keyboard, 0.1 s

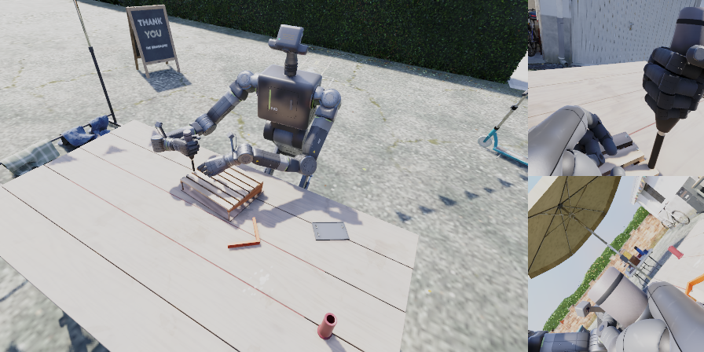R -246 706 1071, 93 -9 36, 35 -14 -93, 0, tips 36 63 103, 20 35 71, 5 34 71, -9 29 67, -21 28 66. L -237 820 1010, -57 69 44, 72 16 68, 5, tips 17 -33 107, 18 -62 107, 7 -44 74, -10 -40 66, -21 -40 59. Base. Camera 948, 3 65 76, 100 -5 0

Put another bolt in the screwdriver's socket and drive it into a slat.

L> x1
